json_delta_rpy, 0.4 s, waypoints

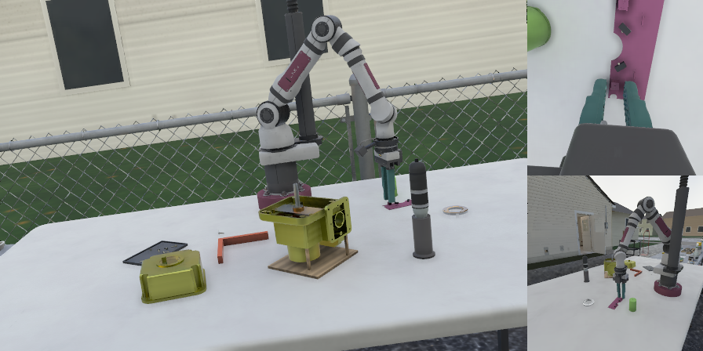R 160 294 787, -4 -2 -100, 97 23 -4, 17. Camera 1689 -28 1258, -97 -2 -23, 2 99 -14

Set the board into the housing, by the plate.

{"arm": {"position": {"x": -0.1, "y": 0.1, "z": -10.1}, "rotation": {"roll": 0.1, "pitch": -0.1, "yaw": 0.0}}}
